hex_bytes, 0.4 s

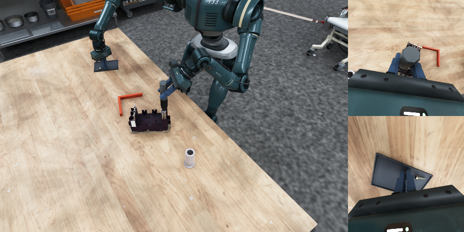R -429 879 1195, 0 100 0, -68 0 -73, 5. L -50 655 711, -71 68 -17, -23 0 97, 29. Base. Camera 1654, 0 75 67, 100 0 0

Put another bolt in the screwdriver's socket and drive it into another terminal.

800800800800800800FF37F5801815800800800FFA800800800
